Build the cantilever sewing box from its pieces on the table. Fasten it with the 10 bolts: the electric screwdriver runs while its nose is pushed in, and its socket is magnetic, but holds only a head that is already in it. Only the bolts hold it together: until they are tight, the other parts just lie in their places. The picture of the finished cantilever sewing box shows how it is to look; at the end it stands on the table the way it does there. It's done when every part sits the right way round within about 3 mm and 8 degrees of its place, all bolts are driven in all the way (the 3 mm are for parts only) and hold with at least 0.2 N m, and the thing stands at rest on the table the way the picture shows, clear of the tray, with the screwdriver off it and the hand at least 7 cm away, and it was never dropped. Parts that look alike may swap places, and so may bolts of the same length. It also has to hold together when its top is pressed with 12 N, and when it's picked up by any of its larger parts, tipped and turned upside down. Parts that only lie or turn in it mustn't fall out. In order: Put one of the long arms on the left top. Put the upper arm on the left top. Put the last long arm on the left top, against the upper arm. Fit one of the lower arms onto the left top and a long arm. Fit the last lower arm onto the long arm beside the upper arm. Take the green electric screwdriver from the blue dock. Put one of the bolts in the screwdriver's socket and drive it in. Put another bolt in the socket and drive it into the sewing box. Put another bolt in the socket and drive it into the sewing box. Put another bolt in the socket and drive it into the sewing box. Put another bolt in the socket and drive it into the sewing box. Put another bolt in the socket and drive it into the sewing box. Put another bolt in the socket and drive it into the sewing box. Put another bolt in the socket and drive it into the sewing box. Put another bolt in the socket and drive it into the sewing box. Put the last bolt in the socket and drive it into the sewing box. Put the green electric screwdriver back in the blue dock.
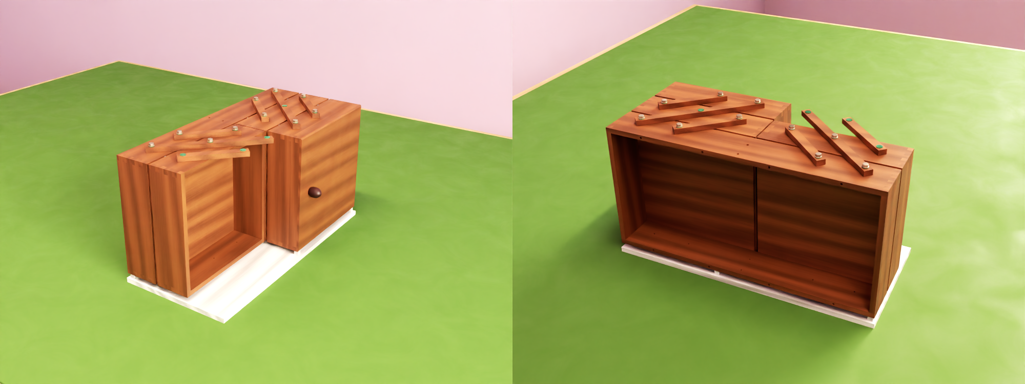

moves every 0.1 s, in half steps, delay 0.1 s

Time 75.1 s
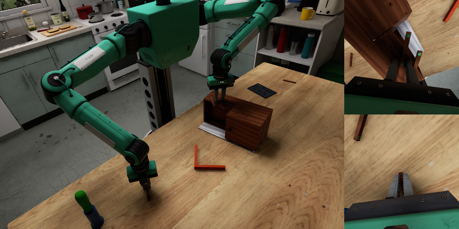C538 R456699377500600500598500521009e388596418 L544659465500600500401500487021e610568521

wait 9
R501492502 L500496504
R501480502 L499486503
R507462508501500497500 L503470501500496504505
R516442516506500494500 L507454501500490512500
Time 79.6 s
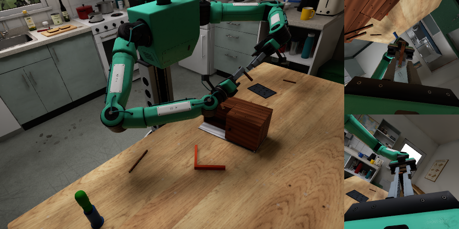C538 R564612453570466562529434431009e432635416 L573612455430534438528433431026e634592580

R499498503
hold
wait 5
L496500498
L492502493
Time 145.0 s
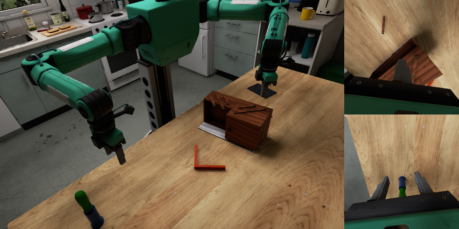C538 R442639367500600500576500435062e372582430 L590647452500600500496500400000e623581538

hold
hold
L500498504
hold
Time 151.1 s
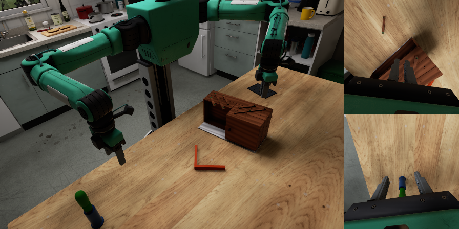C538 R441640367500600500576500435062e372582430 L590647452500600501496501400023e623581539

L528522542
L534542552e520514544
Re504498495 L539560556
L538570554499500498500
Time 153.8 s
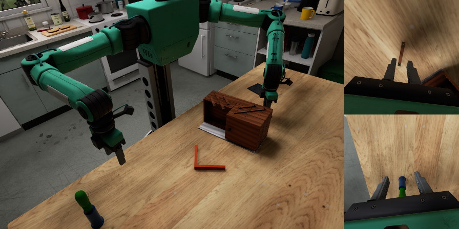C538 R441640367500600500576500435062e372582429 L608688476500600500495500400026e630599560

L502546503
L501540502
L500526500
L500518500
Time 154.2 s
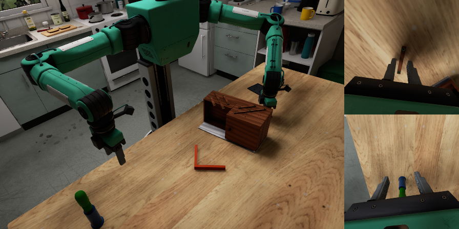C538 R441640367500600500576500435062e372582429 L608697476500600501495501400026e629603558

L500508500497502499500
L499502503
L500498504500500500500
L499498503500500500474
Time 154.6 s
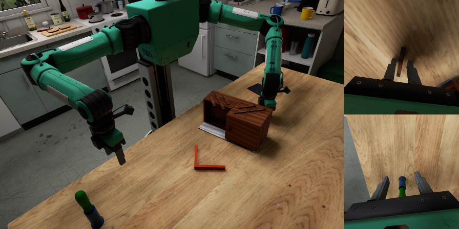C538 R441640367500600500576500435062e372582429 L608699476500600500494500400026e628605558

L500498500500500500500
hold
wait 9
L500498504
L500490504
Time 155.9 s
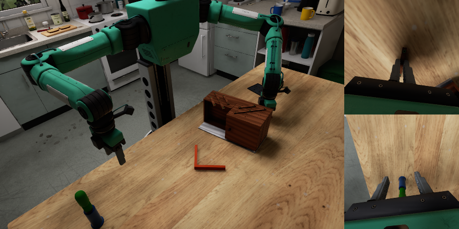C538 R441640367500600500576500435062e372582429 L608699476500600500494500400008e628605558

L499476503
L499454498e505474497
L497436495
L491418489500498500500
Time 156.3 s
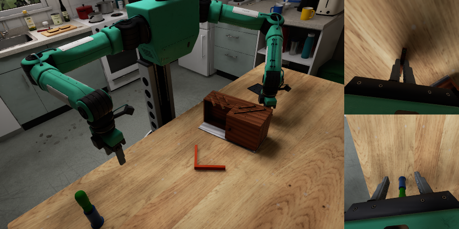C538 R441640367500600500576500435062e372582429 L608694475501600500494500400008e629602559

L483408482500496500500
L477402476500494500500e502454478
L472400470
L471402468501496502500
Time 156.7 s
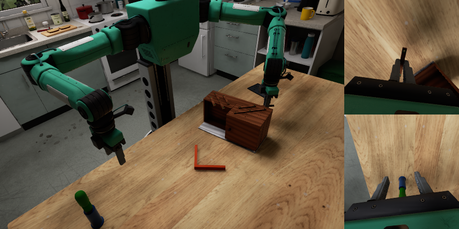C538 R441640367500600500576500435062e372582430 L605675471501600499497499400008e630593557

L468404468501496502500
L468410463500494500500e488456459
Re504496495 L465416455500494500500
L460436445500496500500
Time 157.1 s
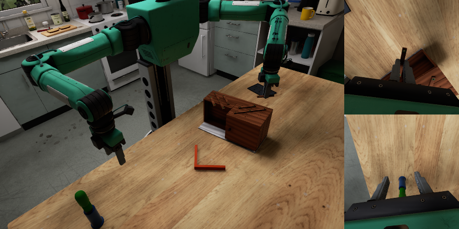C538 R441640367500600500576500435062e372583430 L598655463500600500500500400008e629584550

L451460434500496500500
L445488428500496500500
L441500421497496499500
L443514424497496499500
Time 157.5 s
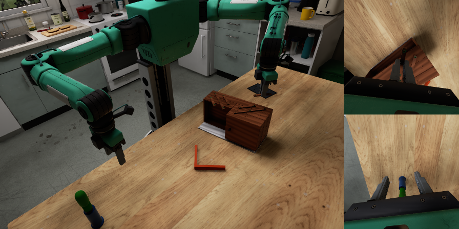C538 R441640367500600500576500435062e372582429 L588646449500600501504501400008e622579535

L448520428497496499500
L459530447498496501500
L471536466e466520460
L487532485
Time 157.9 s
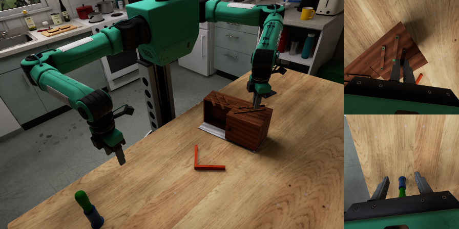C538 R441640367500600500576500435062e372582430 L576650434500600500507500400008e611584520

L496522498
L499512503
hold
hold
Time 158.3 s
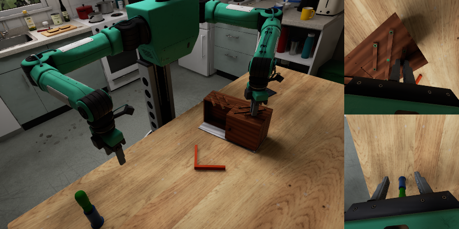C538 R442640367500600500576500435062e372582430 L575656432500600500507500400008e609586518

hold
hold
hold
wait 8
L502504503
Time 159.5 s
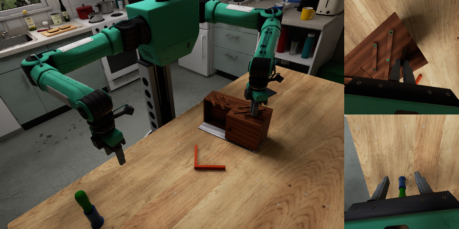C538 R441640367500600500576500435062e372582430 L575656431500600500507500400008e609586518

L502510503
L500512504
L500510504
hold
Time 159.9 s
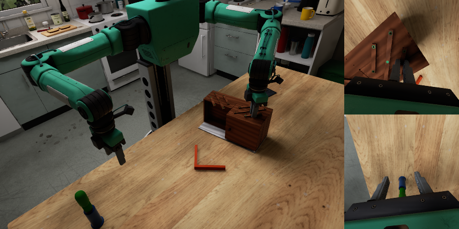C538 R441640367500600500576500435062e372582430 L575658432500600500507500400008e609587518

L499504503
L499502503500500500500
hold
hold
L499500503500500500515
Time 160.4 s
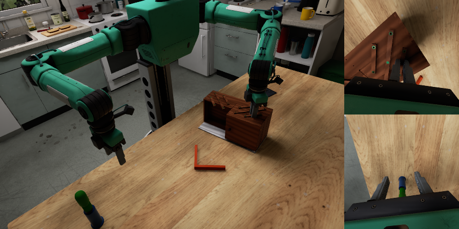C538 R441640367500600500576500435062e372582429 L575658432500600500507500400008e609588518

L499500503500500500513
hold
hold
hold
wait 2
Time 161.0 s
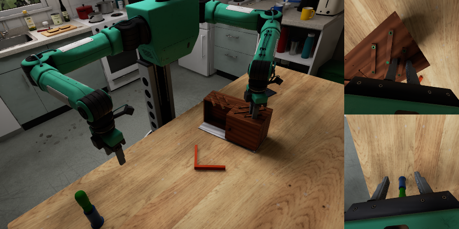C538 R441640367500600500576500435062e372582430 L575659432500600500507500400021e609588518

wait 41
R496496498 L499492503
R488496491 L499480503500500500488
R471496477 L505466513500502500500
R453496462 L514456529500506500500
R438494448 L527458556500510500500
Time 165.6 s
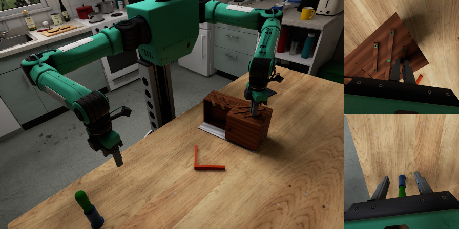C538 R438639364500600500576500435062e372582430 L575655433500600500506500400009e609586519

R428494437 L539472581500514500500e552478567
R424496435 L547484595500516500500
R429498435 L549486599500518500500
R439508445 L550492600501520502500e548492592
